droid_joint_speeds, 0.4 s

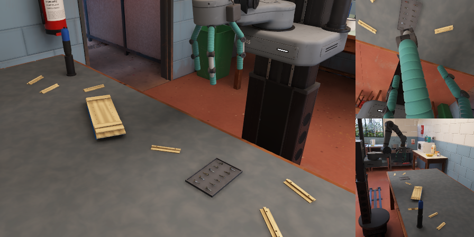R joints 14 -31 5 134 -4 52 -65, 417 59 285, -8 9 -99, 87 -47 -11, 120. Torso joints 830. Base. Camera 1084 572 612, -62 -61 -49, -71 71 1

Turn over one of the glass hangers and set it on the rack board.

[-0.44, 0.01, 0.34, -0.37, 0.05, 0.01, 0.49, 0.06, 0.000, 0.000, 0.000, 0.000]
